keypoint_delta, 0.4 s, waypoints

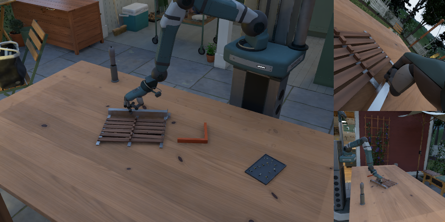R -183 847 1268, -15 99 -2, -98 -15 -14, 0, tips 21 44 80, 17 49 125, 6 43 74. Base. Camera 880, -1 55 83, 100 1 0

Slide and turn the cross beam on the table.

R515500543499500501499500504t500500500i500499500m500500500 B500500500
